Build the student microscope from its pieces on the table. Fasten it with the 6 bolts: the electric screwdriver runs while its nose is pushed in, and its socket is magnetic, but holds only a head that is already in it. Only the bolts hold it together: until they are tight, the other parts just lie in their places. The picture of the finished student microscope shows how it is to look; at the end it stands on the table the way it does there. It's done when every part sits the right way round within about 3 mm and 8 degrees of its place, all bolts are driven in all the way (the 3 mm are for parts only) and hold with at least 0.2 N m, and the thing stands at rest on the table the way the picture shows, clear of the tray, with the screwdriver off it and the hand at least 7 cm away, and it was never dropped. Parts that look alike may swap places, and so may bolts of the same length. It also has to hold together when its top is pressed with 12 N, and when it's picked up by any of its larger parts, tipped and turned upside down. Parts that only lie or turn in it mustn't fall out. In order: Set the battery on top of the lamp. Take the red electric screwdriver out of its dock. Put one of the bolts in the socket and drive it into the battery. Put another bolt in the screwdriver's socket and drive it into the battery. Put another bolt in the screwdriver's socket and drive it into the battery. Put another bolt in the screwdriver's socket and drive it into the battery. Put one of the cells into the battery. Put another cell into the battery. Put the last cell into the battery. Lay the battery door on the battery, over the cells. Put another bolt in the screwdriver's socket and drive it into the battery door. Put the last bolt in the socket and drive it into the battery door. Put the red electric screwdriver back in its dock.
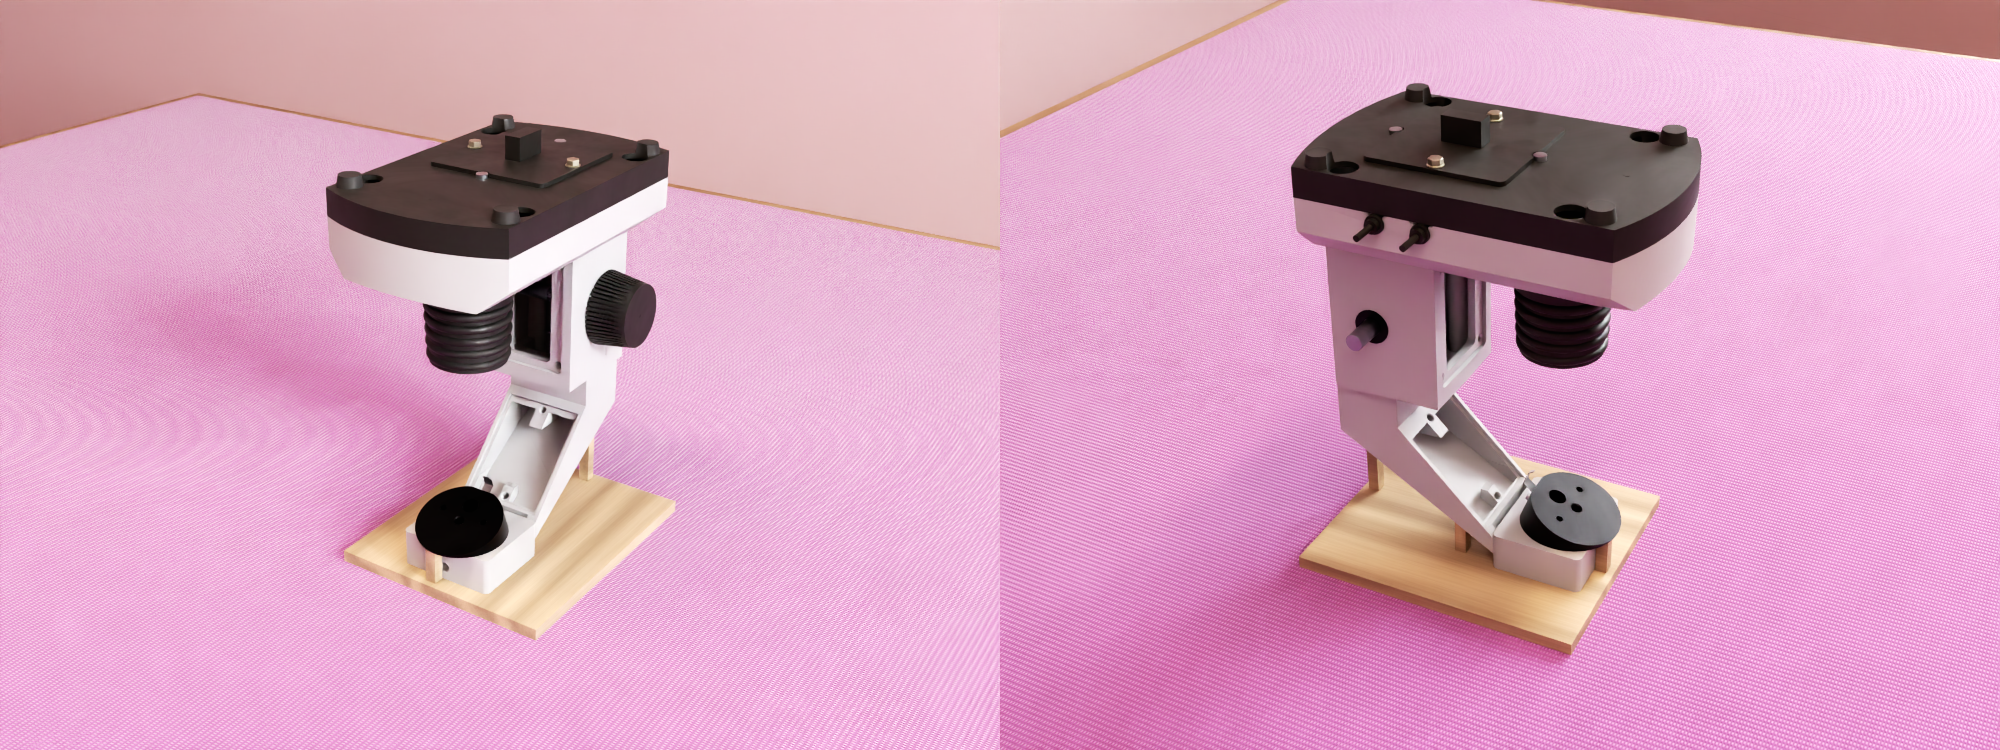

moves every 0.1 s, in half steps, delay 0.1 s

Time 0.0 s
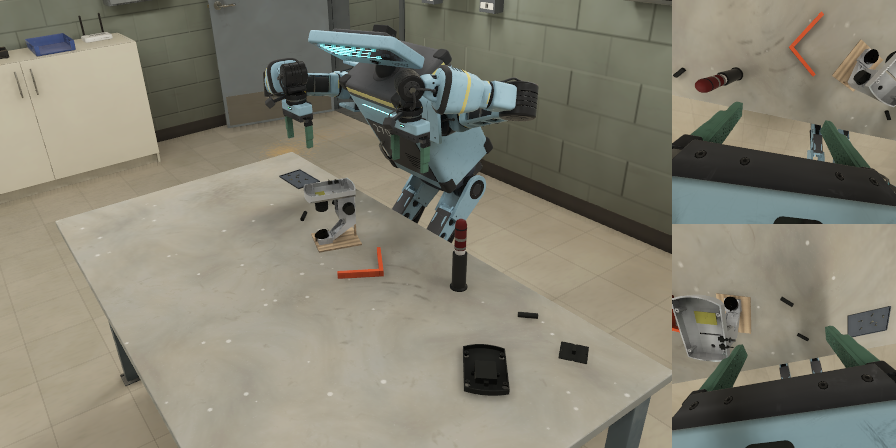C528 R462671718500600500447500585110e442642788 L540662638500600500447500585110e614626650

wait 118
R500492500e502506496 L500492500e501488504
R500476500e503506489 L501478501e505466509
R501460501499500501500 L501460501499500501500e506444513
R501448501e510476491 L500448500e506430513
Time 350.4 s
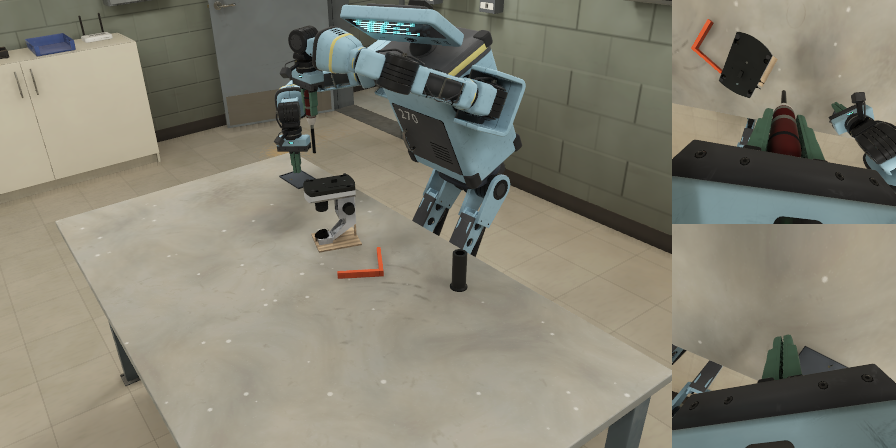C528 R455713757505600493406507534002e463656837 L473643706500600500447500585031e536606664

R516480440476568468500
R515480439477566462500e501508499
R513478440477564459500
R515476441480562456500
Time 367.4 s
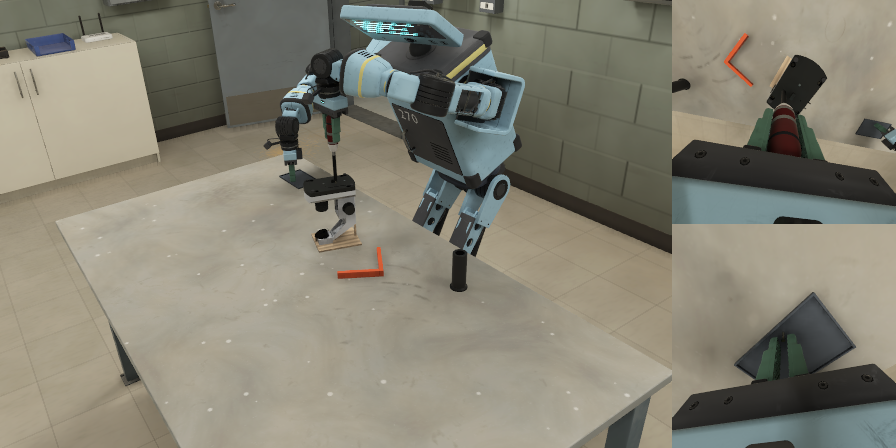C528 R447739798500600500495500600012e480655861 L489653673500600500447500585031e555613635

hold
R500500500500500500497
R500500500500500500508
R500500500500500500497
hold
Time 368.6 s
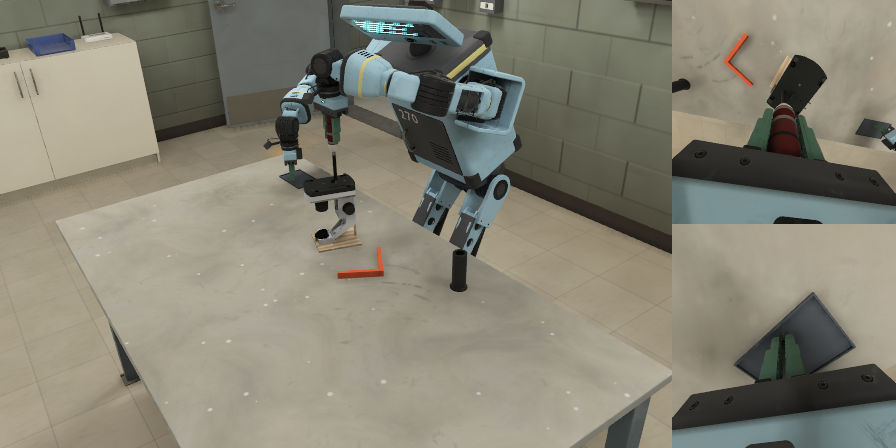C528 R447739798500600500495500600006e480655861 L489653673500600500447500585031e555613635

hold
hold
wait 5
R501500501
R504500502
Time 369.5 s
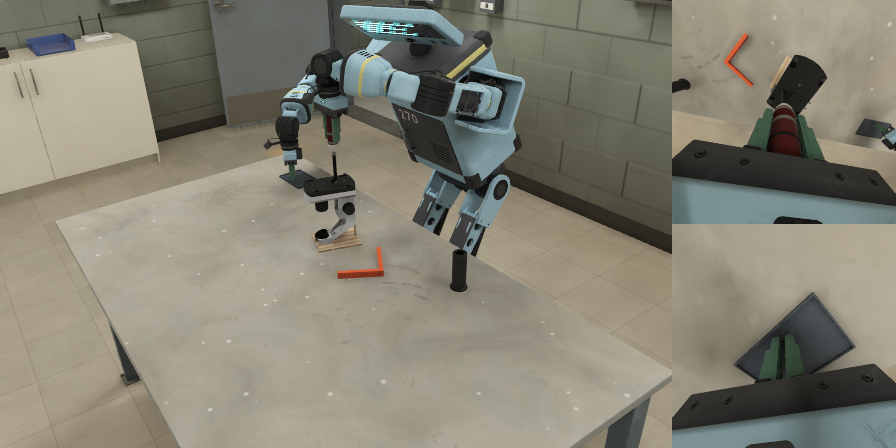C528 R447739798500600500495500600006e480655861 L489653673500600500447500585031e555613635

R507500505
R509500508
R512500508
R512500508
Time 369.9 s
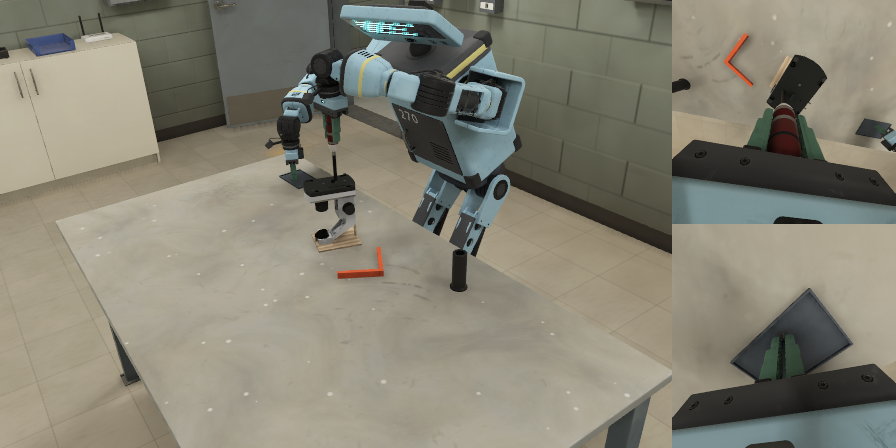C528 R448739799500600500495500600006e480654862 L489653673500600500447500585031e555613635

R510500505
R507500505
hold
hold
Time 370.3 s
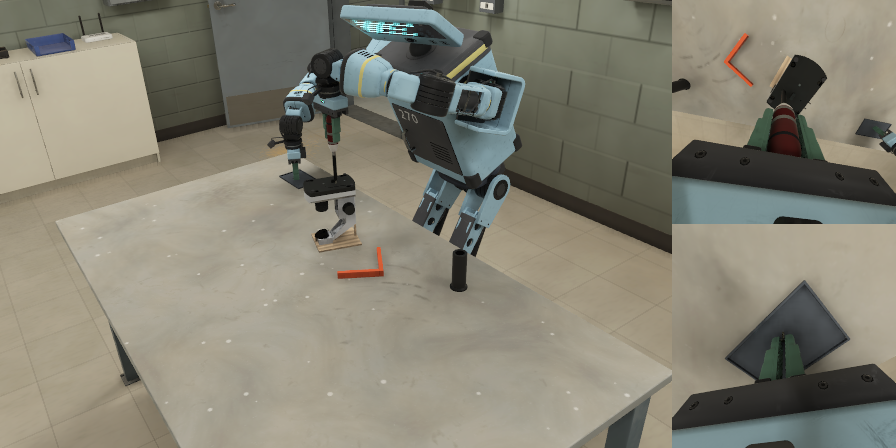C528 R450739800500600500495500600006e481653863 L489653673500600500447500585031e555613635

hold
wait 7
R500500500500500500507
hold
hold
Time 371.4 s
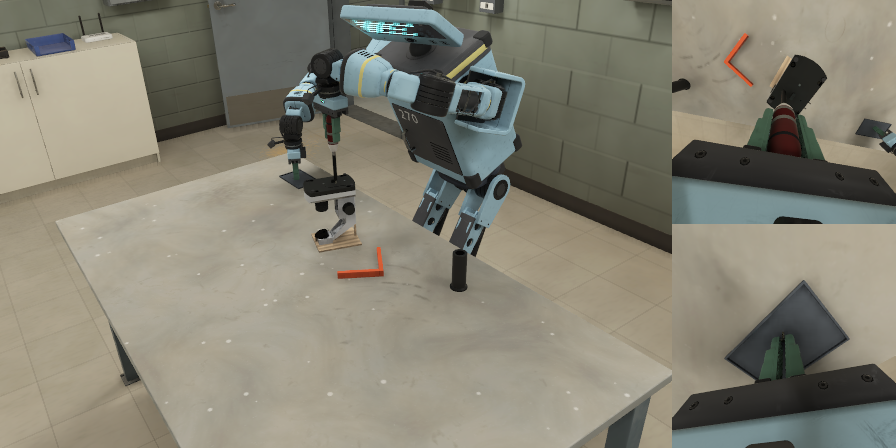C528 R450739800500600500495500600006e481653863 L489653673500600500447500585031e555613635

hold
hold
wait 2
R500498500
R497492500
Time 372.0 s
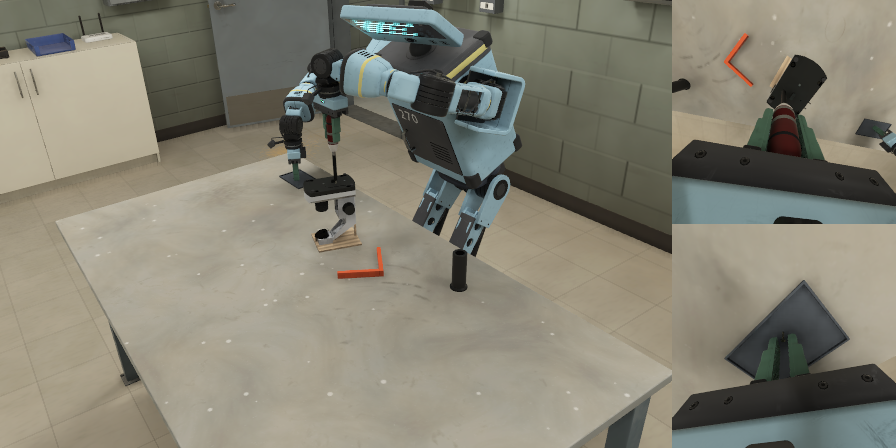C528 R450739800500600500495500600013e481653863 L489653673500600500447500585031e555613635

R493484498
R487482498
R480482499
R480488499500500500503
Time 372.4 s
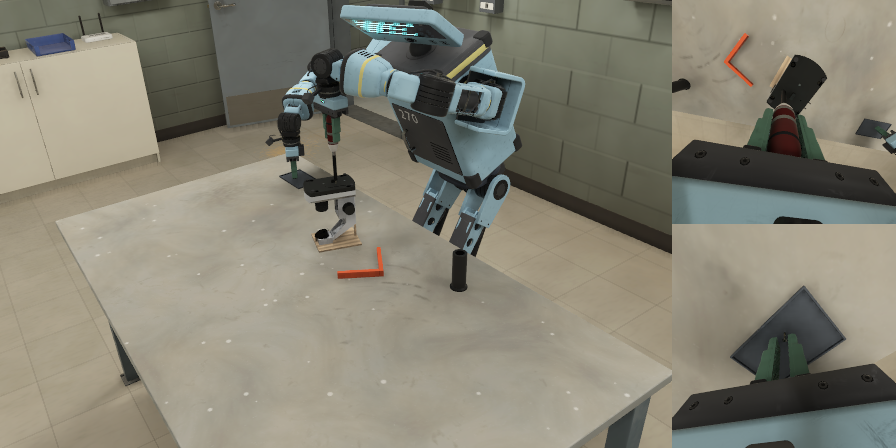C528 R448736800500600500495500600013e481652863 L489653673500600500447500585031e555613635

R486498499
R493502501500500500497
R497502500
R500500500500500500497
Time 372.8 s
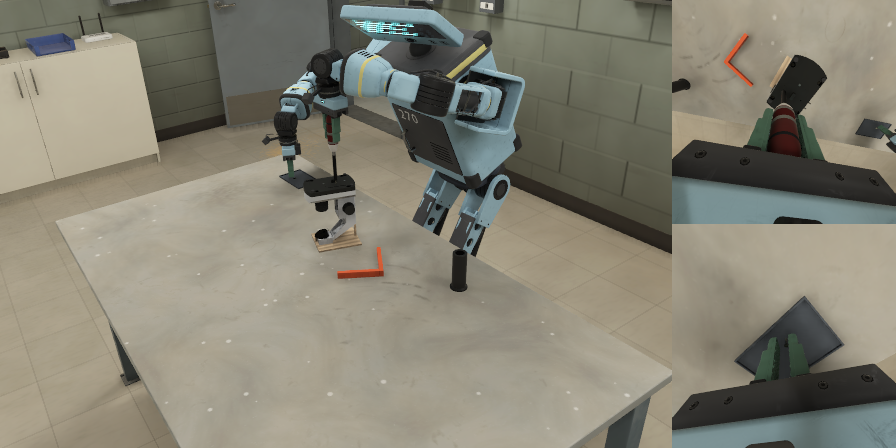C528 R445735800500600500495500600013e481653863 L489653673500600500447500585031e555613635

hold
hold
hold
hold
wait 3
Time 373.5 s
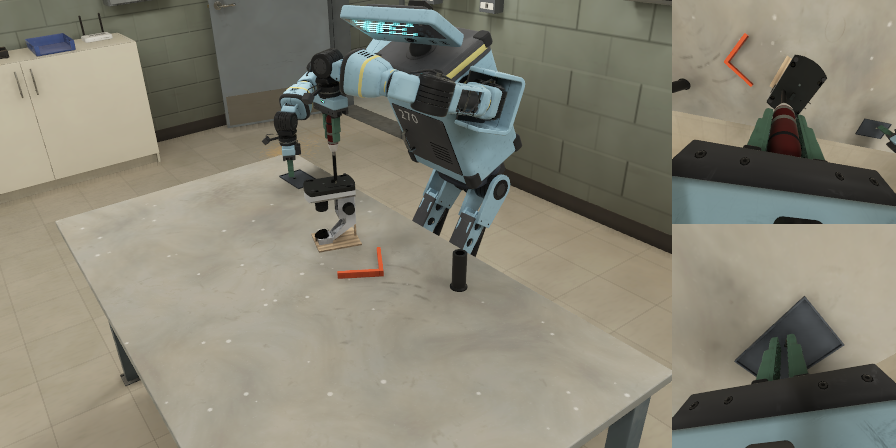C528 R445735800500600500495500600011e481653863 L489653673500600500447500585031e555613635

hold
hold
hold
hold
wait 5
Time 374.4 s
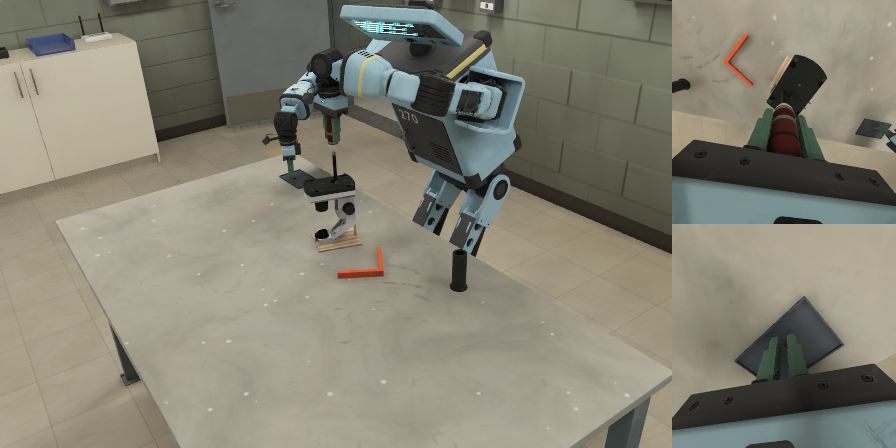C528 R445735800500600500495500600011e481653863 L489653673500600500447500585031e555613635

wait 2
R500502500500502500500
R499502501500510500500
R500504503500516500500
R500504503500520500500
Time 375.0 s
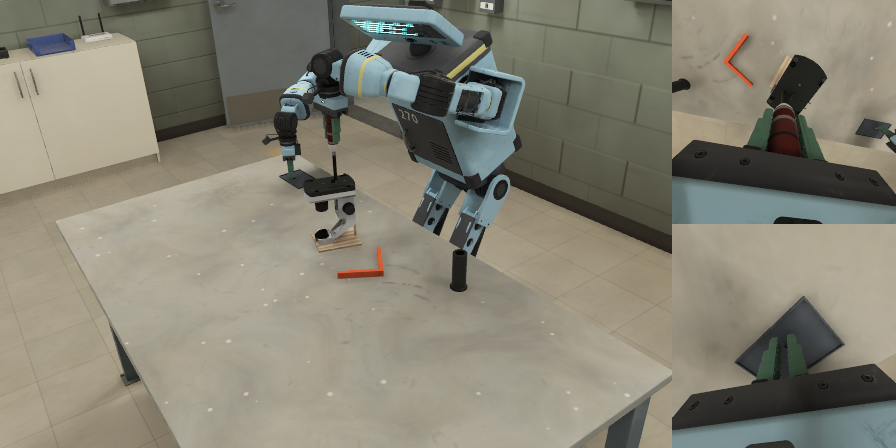C528 R445735800500600500498500600011e481653863 L489653673500600500447500585031e555613635

R500504503500522500500
R500504503500520500500
R501506501500520500500
R501506501500518500500
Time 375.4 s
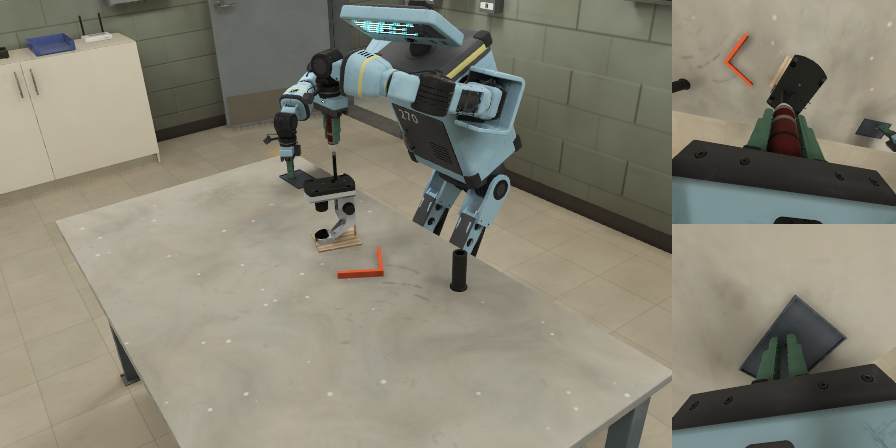C528 R445736800500600500513500599011e481653863 L489653673500600500447500585031e555613635

R501506501500514500500
R499508501
R500510500
R500512500
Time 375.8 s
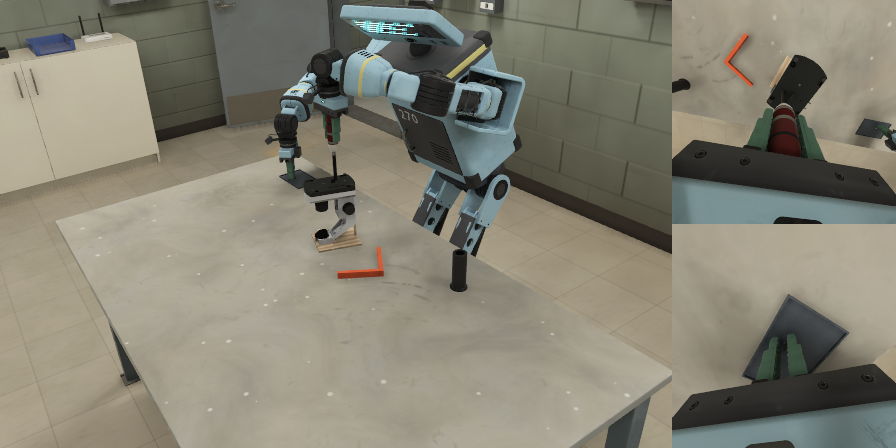C528 R445738801500600500523500597011e481654863 L489653673500600500447500585031e555613635

R500512500
R500512500
R500500500
hold
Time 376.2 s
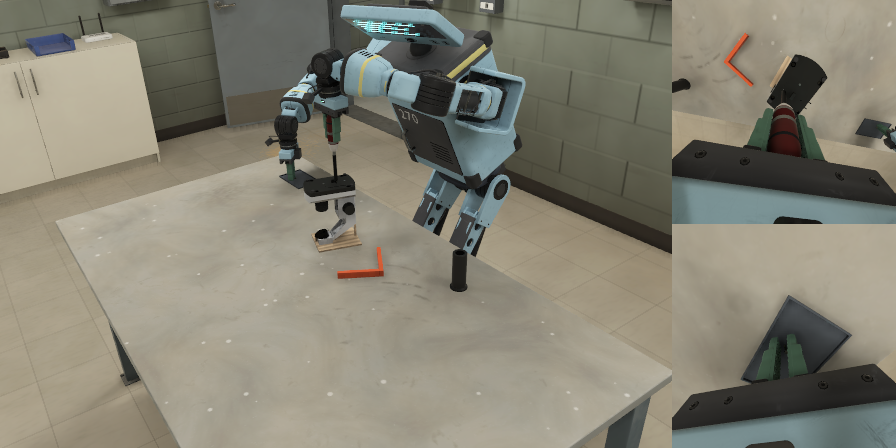C528 R445739801500600500523500597011e481654862 L489653673500600500447500585031e555613635

hold
hold
hold
hold
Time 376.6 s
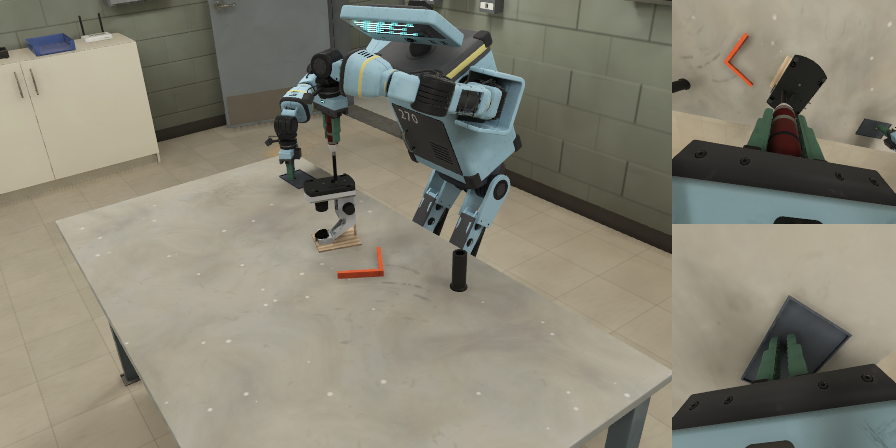C528 R445739801500600500523500597011e481654862 L489653673500600500447500585031e555613635

R500500500500500500497
hold
R500500500499500501497
hold
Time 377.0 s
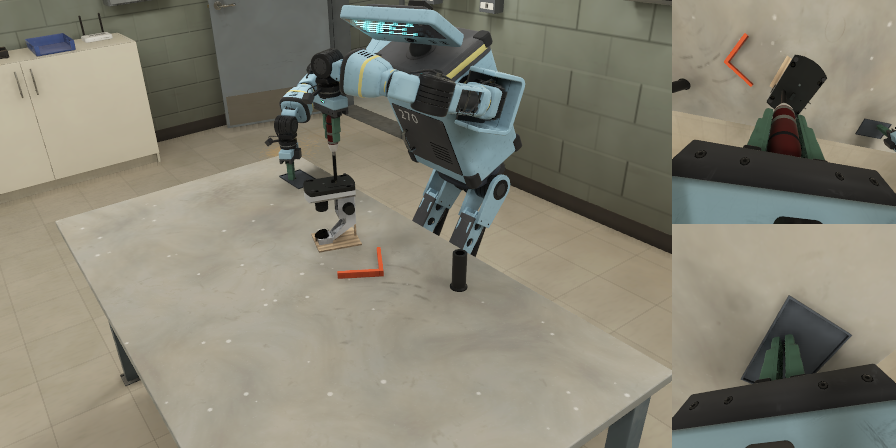C528 R445739800500600500523500597002e481654862 L489653673500600500447500585031e555613635

R500500500500500500500
hold
R500500500500500500497
hold
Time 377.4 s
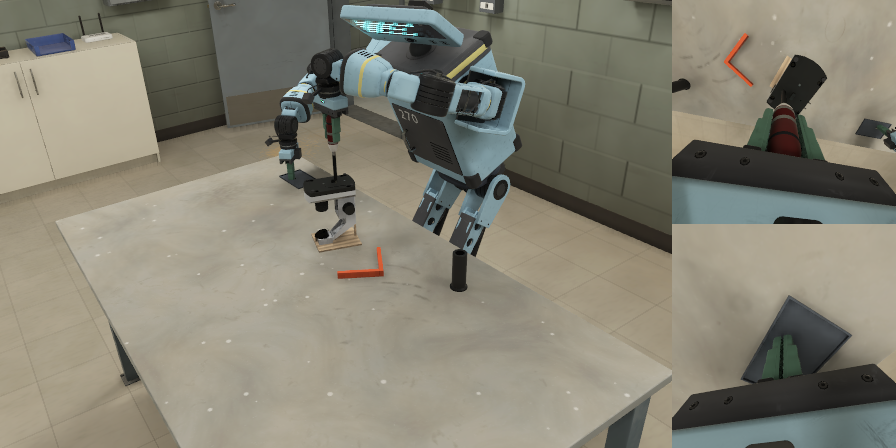C528 R445739801500600500523500597002e481654863 L489653673500600500447500585031e555613635

hold
R500500500500500500505
hold
hold
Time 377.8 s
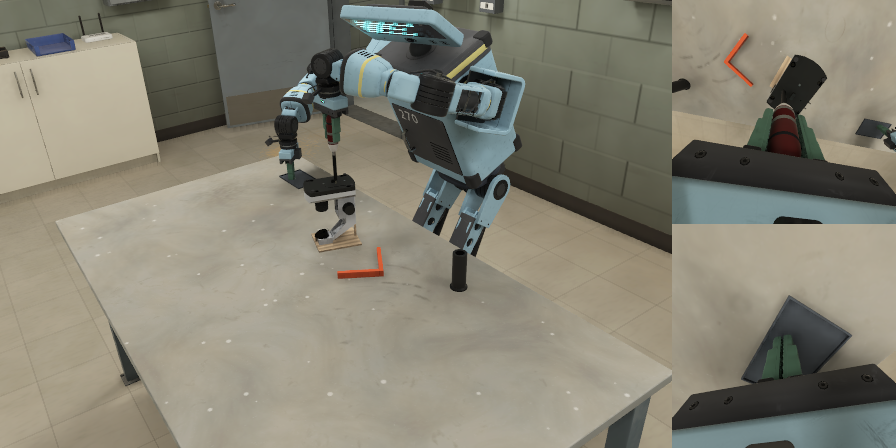C528 R445739800500600500523501597002e481654863 L489653673500600500447500585031e555613635

hold
hold
hold
hold
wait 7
